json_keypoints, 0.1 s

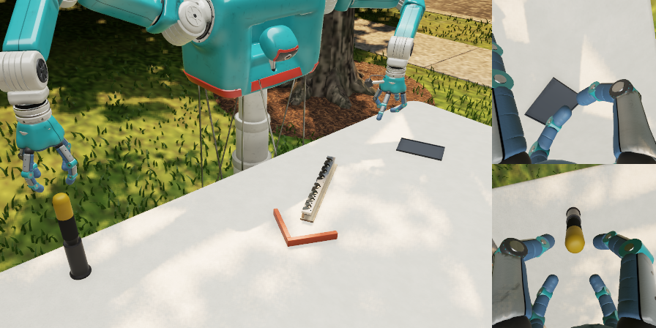R 224 -735 269, 1 1 -100, 85 52 2, 62, tips 0 -38 123, 37 0 123, 0 38 124, -38 0 123. L 333 314 130, 0 0 -100, -97 -26 0, 13, tips 0 13 111, 96 0 109, 0 -13 111, -96 0 109. Base. Camera 1002 -911 734, -64 56 -53, 66 75 0
{"right": {"points": [222.9, -737.0, 388.5, 189.3, -756.9, 267.8, 259.2, -713.8, 269.2], "thumb": [0.0, -38.0, 123.4], "index": [37.4, 0.0, 122.9], "middle": [0.0, 37.5, 123.5], "ring": [-37.9, 0.0, 123.3]}, "left": {"points": [332.8, 314.7, 250.4, 317.2, 310.2, 130.4, 349.3, 318.8, 130.5], "thumb": [0.0, 13.2, 111.0], "index": [95.6, 0.0, 109.2], "middle": [0.0, -13.4, 111.1], "ring": [-96.0, 0.0, 108.7]}, "base": [0.0, 0.0, 0.000]}

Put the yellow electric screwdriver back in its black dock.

{"right": {"points": [223.3, -737.0, 391.1, 189.6, -756.9, 270.4, 259.8, -713.6, 271.9], "thumb": [0.0, -38.1, 123.4], "index": [38.0, 0.0, 122.8], "middle": [0.0, 38.4, 123.4], "ring": [-38.0, 0.0, 123.2]}, "left": {"points": [332.9, 314.6, 250.4, 317.1, 310.0, 130.4, 349.6, 318.7, 130.5], "thumb": [0.0, 13.7, 111.6], "index": [97.5, 0.0, 107.3], "middle": [0.0, -14.0, 111.1], "ring": [-96.2, 0.0, 108.5]}, "base": [-0.1, 0.0, 0.000]}
